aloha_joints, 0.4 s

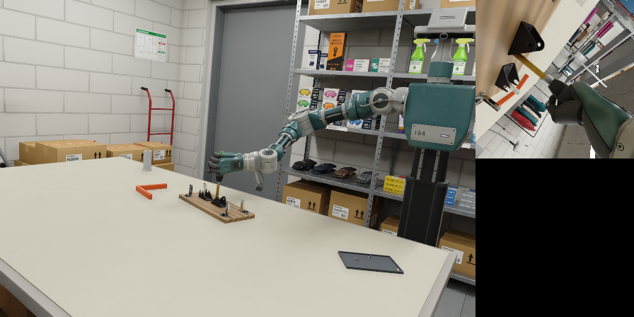R joints 1 71 -25 91 -25 -63 15, 473 -649 151, 0 -100 -4, 99 0 -16, 0, tips 35 65 102, 20 39 67, 6 37 67, -9 33 62, -22 32 60. Torso joints 700. Base. Camera 1482 225 420, -79 -58 -18, -60 79 9
[0.016, 1.233, -0.436, 1.588, -0.430, -1.091, 0.266, 0.00, 0.035, 0.065, 0.102, 0.020, 0.039, 0.067, 0.006, 0.037, 0.067, -0.009, 0.033, 0.062, -0.022, 0.032, 0.060, 0.700, 0.000, 0.000, 0.000]

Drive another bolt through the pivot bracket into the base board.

[0.144, 1.120, -0.539, 1.566, -0.586, -1.205, 0.008, 0.00, 0.034, 0.065, 0.102, 0.021, 0.046, 0.057, 0.005, 0.045, 0.061, -0.011, 0.041, 0.055, -0.023, 0.041, 0.048, 0.700, 0.000, 0.000, 0.000]
